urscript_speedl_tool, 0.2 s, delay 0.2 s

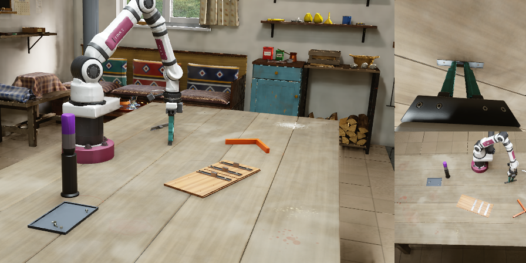R -81 464 1723, 0 100 0, 2 0 100, 19. Camera 1242, 1 25 97, 100 -4 0

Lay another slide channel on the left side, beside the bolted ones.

speedl(in_tool([-0.006, -0.011, -0.043, 0.00, 0.00, 0.00]), a=5)
rq_move(255)
